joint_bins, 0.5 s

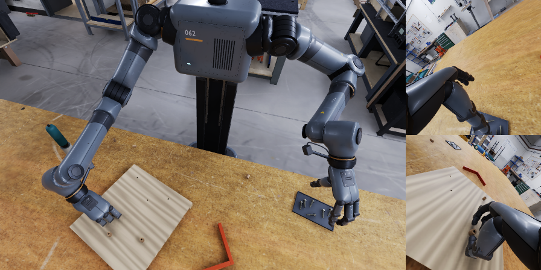R joints 32 27 -14 63 67 -75 -68, 620 -243 795, 0 0 -100, 32 95 0, 14, tips 17 25 107, 26 67 109, 6 44 75, -13 40 67. L joints -24 66 5 127 32 -65 58, 456 446 951, 0 0 -100, -90 -43 0, 96, tips 17 13 122, 29 -106 123, 6 -107 125, -18 -107 121. Torso joints 707. Base. Camera 780 136 1542, -63 -15 -76, -25 97 2

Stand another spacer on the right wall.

99 136 141 183 114 121 195 37 128 128 128 128 128 128 128 128 128 128 128 128 128 128 128 128 128 128 128 255 128 128 128 128 128 128 128 128 128 128 128 128 128 128 128 128
